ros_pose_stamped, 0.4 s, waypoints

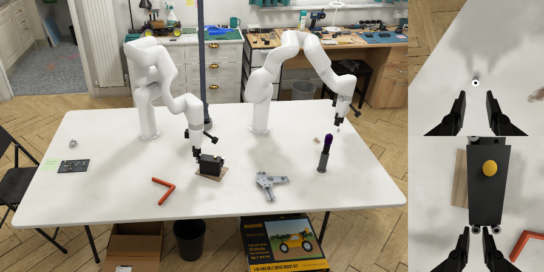R 396 -58 878, 1 0 -100, 95 -31 0, 22. L 116 782 835, 0 0 -100, 67 -74 0, 35. Camera 1769 -90 1938, -82 4 -58, 6 100 -2
right_pose: {position: {x: 0.3958, y: -0.0584, z: 0.8779}, orientation: {x: 0.808, y: 0.589, z: 0.003, w: 0.001}}
right_gripper: {position: 0.0219}
left_pose: {position: {x: 0.1162, y: 0.7818, z: 0.8347}, orientation: {x: -0.934, y: -0.357, z: 0.000, w: 0.000}}
left_gripper: {position: 0.0349}

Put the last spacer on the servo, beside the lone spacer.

right_pose: {position: {x: 0.4057, y: -0.0614, z: 0.8969}, orientation: {x: 0.808, y: 0.589, z: 0.003, w: 0.001}}
right_gripper: {position: 0.0601}
